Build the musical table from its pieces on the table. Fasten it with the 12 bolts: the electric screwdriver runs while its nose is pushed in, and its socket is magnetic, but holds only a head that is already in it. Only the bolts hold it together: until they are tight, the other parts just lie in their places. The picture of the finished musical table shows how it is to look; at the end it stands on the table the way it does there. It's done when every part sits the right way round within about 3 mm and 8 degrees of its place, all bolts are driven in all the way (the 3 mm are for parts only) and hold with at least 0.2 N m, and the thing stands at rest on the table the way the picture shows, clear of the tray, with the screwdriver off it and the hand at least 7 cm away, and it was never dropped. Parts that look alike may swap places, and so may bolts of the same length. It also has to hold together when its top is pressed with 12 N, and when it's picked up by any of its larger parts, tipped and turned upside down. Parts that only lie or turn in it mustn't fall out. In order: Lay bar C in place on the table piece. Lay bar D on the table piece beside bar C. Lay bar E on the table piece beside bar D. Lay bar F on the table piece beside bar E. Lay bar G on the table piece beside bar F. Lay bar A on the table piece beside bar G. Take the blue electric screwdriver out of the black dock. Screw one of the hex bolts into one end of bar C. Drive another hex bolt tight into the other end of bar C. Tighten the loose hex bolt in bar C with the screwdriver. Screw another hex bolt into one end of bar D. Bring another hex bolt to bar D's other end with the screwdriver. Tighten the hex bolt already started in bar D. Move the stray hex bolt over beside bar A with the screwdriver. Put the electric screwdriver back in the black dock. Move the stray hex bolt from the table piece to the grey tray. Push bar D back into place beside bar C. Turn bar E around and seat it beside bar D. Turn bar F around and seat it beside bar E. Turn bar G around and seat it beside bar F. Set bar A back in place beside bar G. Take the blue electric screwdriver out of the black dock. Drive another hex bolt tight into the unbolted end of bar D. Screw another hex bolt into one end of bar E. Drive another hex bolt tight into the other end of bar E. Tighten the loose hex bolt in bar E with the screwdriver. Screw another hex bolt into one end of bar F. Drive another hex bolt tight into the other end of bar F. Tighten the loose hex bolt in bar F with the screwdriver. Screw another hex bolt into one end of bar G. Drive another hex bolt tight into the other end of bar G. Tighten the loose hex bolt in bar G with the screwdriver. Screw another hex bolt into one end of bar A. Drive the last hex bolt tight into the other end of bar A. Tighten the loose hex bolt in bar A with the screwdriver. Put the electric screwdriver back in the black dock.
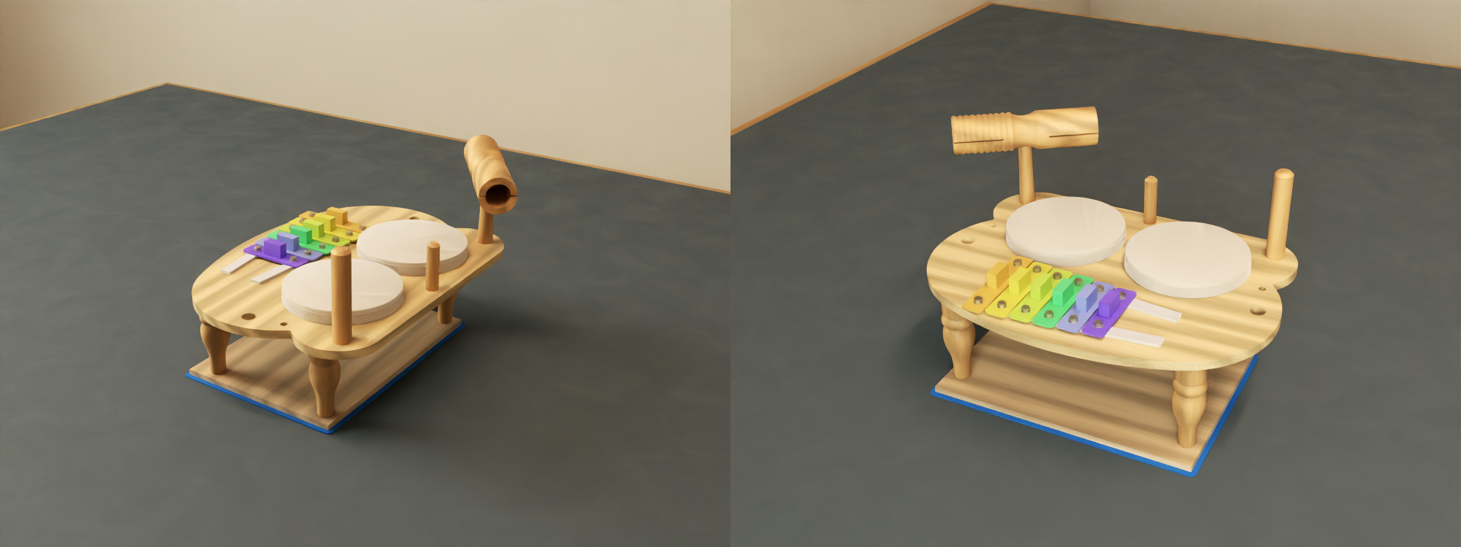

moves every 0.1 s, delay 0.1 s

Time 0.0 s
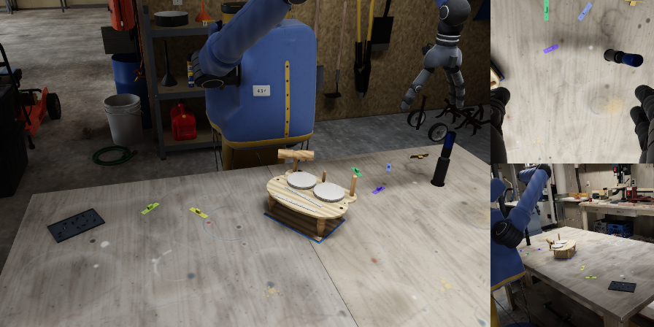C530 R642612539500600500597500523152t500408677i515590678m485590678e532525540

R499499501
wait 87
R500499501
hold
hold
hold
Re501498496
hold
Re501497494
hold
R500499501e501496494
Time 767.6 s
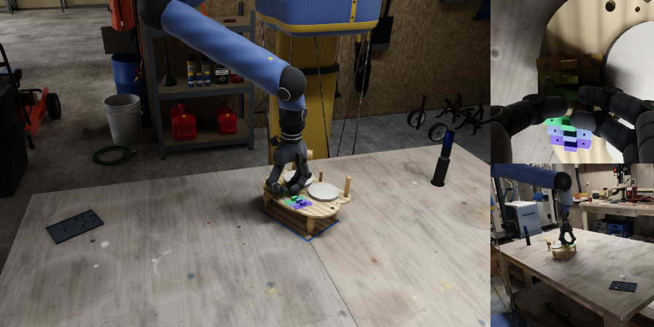C530 R532672507500600500584500554005t500484659i515515661m485508659e440542545

hold
Rm500499500
hold
Rt500501500
hold
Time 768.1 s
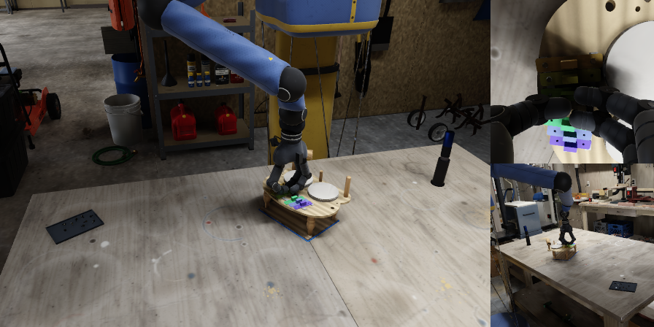C530 R532672507500600500584500554000t500487657i515511659m485507659e441542545

Ri500498500
Rm500499500
hold
Rt500501500
hold
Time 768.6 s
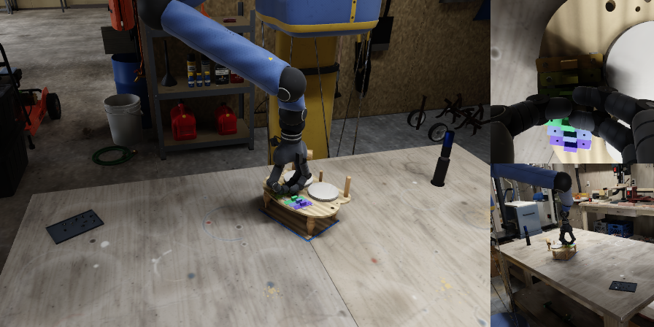C530 R532672507500600500584500554000t500488657i515509659m485507659e440542545

Rm500499500
Ri500499499
hold
Rt500501500
R500498502i500499500
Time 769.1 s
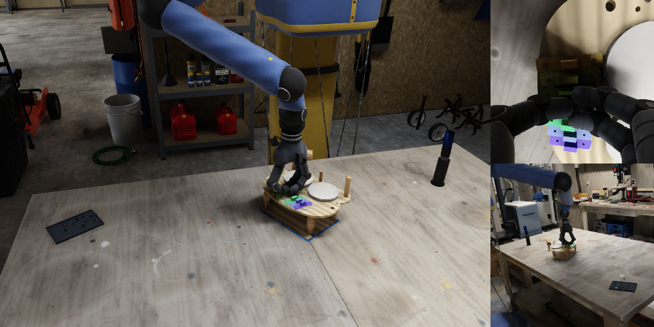C530 R532672507500600500584500554000t500489657i515509659m485506659e440542545

R501499502
hold
R501498501m500499500
hold
Ri500499500
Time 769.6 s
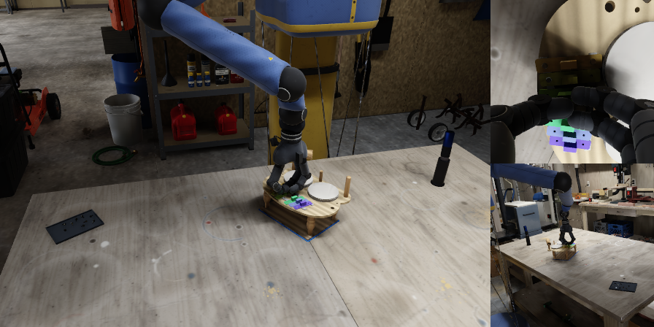C530 R532672507500600500584500554000t500490657i515508659m485505659e440542545

hold
hold
hold
Rt500501500
hold
hold
Rm500499500
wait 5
R501497501
hold
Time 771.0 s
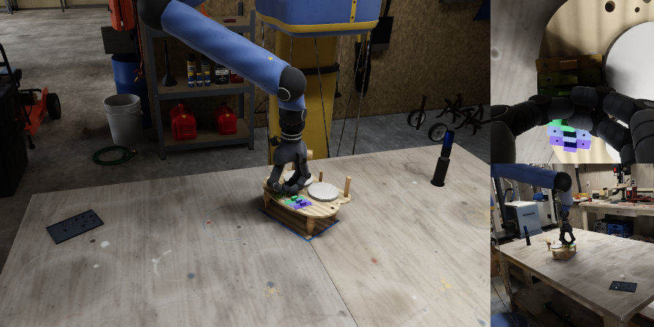C530 R532672507500600500584500554000t500490657i515507659m485505659e440542545

R502498501
R502498501
R502498501500499500500
R502498501
Rt500497501i500504501m500504501
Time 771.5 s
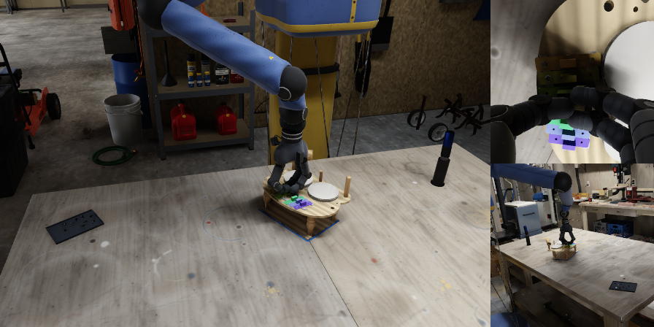C530 R532672507500600500583500555000t500490657i515507659m485505659e441542545

Rt500491502i500510501m500511501
R501498501t500488502i500513501m500515501
hold
Rt500495500m500507500
hold
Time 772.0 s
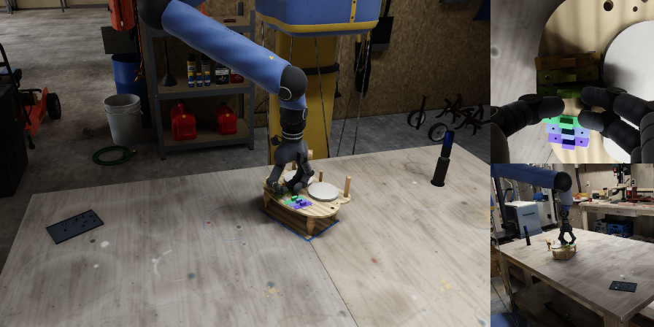C530 R532672507500600500583500555018t500479659i515519660m485519660e441542545

hold
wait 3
R500496501
R500493501
R501490501
R501488501
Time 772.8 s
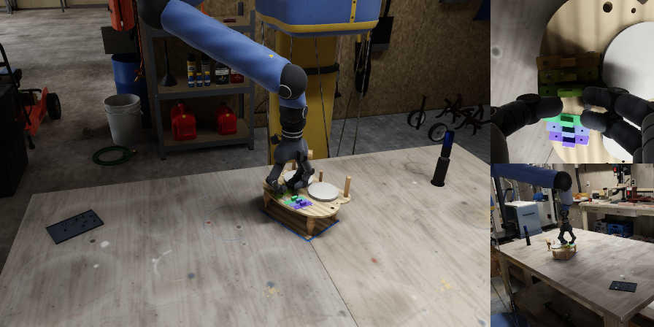C530 R532670507500600500583500555020t500478658i515520660m485520660e440542545

R502486498
R503486496
R503491498
hold
hold
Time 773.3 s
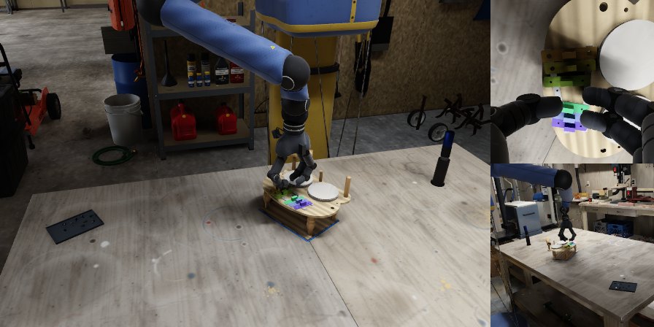C530 R533665506500600500583500555020t500478658i515520660m485520660e440539544

hold
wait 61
R499501501500504500500t500499500i500501500m500501500
R497504501500509500500
R495508501500513500500i500501500m500501500
R494511500500517501500
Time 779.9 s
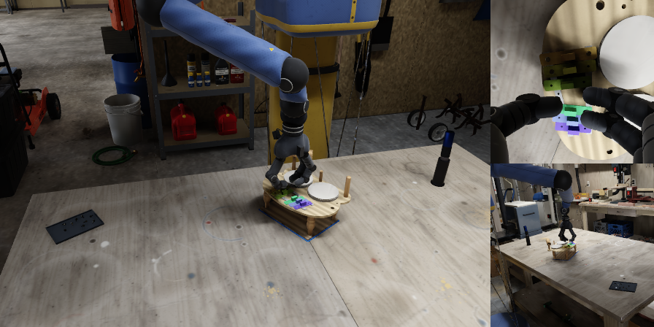C530 R532666506500600500588499547021t500477658i515521660m485521660e440540545

R496512500499514501500
R499511501499506500500
R500509502
R500505501
R501502501
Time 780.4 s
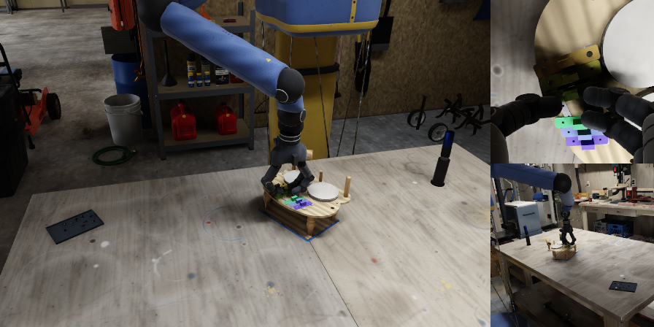C530 R530673506500600500594500533022t500477658i515521660m485521660e440544546

hold
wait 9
R500499501
R500500502t500504500i500497500m500497500
R500500502t500505500i500495500m500495500
Rt500505500m500495500
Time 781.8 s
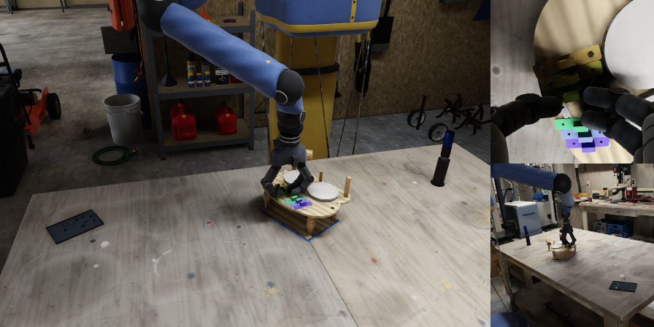C530 R530674506500600500594500533021t500478658i515521660m485521660e440545547

Rt500504500i500495500m500495500
Ri500495500m500495500
Rt500498500i500495500m500495500
Ri500500499m500495500
Ri500501499m500495500
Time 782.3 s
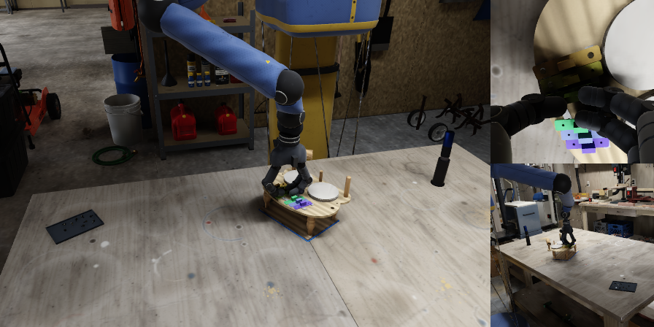C530 R530674506500600500594500533010t500481659i515514661m485513660e440545547

Rm500495500
Rt500502499i500498499m500500499
Rt500504499i500496499m500500499
hold
hold
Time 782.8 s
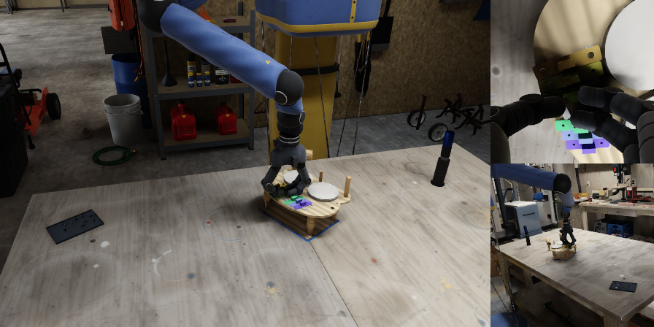C530 R530674506500600500594500533008t500481658i515515660m485509659e440545547

Rt500503499i500496499
Rm500499500
hold
Rt500503499
hold
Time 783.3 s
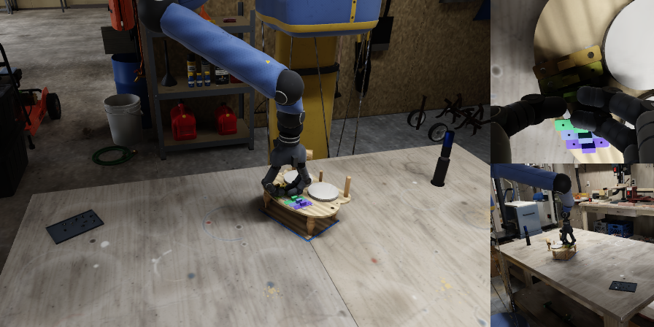C530 R530674506500600500594500533007t500482658i515514660m485509659e440545547

Ri500496499
Rm500499500
hold
Rt500503499
R501497501
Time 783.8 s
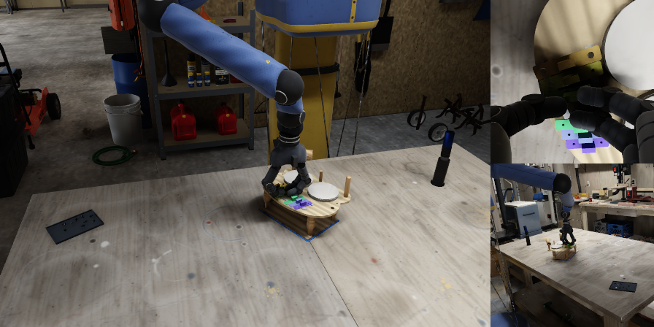C530 R530674506500600500594500533006t500483658i515514660m485508659e440545547

R501490502
R502483503i500495498e497491499
R503484505
R503489506m500499500
R502494504
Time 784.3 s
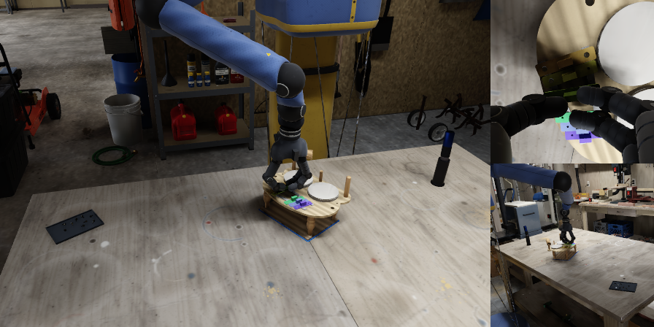C530 R531669507500600500594500533005t500483659i515514661m485507659e439542546

hold
hold
R501499501
hold
hold
hold
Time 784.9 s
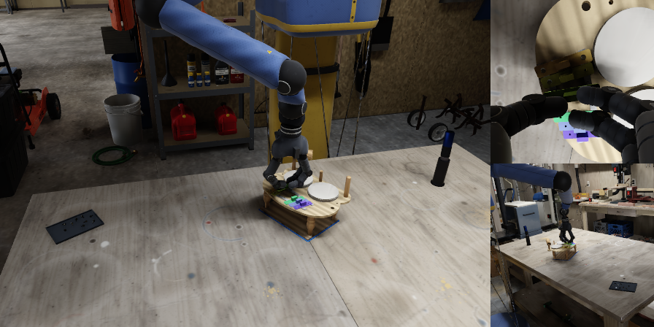C530 R531668507500600500594500533005t500483659i515514661m485507659e439541546

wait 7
R501500501500497500500
R501502501500494500500
R501503501500492500500
R501503501500492500500
R501504501500494500500
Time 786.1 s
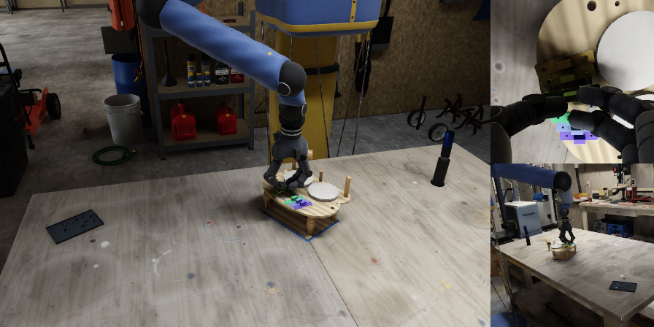C530 R531669507500600500591500541005t500483659i515514661m485507659e439542546

R501504501500495500500
R501503502
R501503502500498500500
R500503502
hold
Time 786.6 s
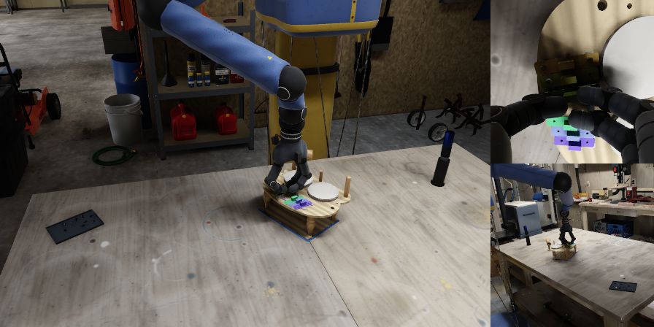C530 R531672507500600500588500548005t500483659i515514661m485507659e440543546

R501500502
hold
R501500501
hold
hold
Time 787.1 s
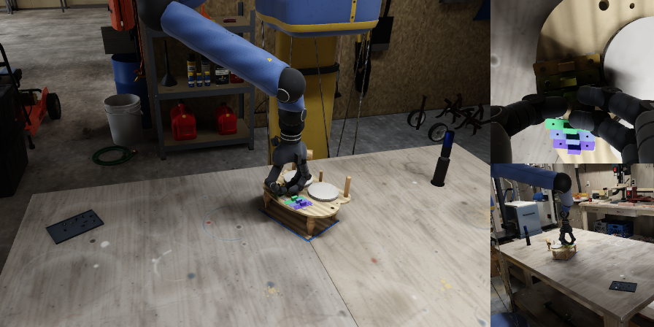C530 R531673507500600500588500548005t500483659i515514661m485507659e440544546

hold
hold
hold
hold
R501499502
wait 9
R500498501
hold
hold
hold
hold
R501498501i500496498
Rt500501500i500498499
Rt500499500i500501500m500501500
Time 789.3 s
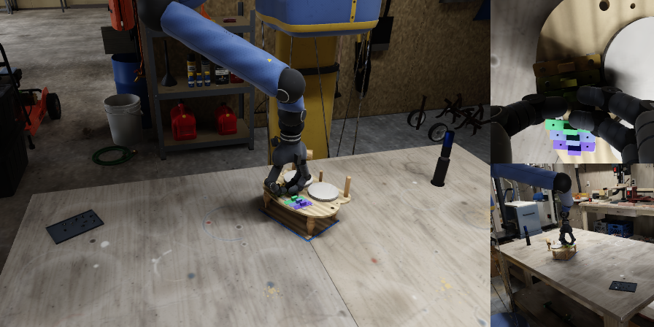C530 R531673508500600500588500548005t500483659i515514661m485507659e440544546

R500498501t500498500i500502500m500502500
Rt500496500i500504500m500504500
Rt500493500i500507500m500511501
Rt500496500m500512501
Ri500503500
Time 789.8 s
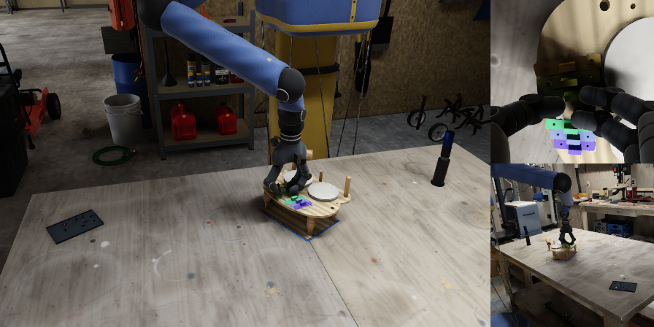C530 R531673507500600500588500548013t500479659i515518661m485511659e440543546

R501498501i500501499m500505500
hold
hold
R501497501
R501494501
